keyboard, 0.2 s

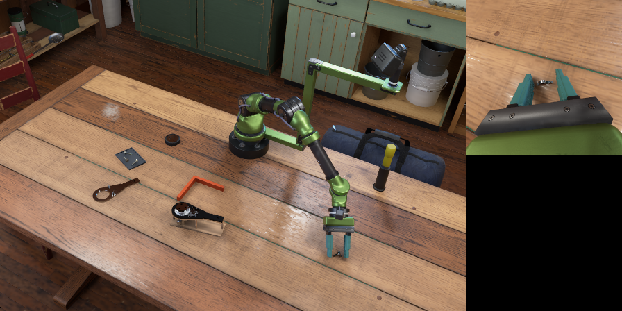R 394 1329 1065, -2 71 -71, -100 0 3, 46. Camera 1348, 2 65 76, 100 -3 0

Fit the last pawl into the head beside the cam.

> r1 x40
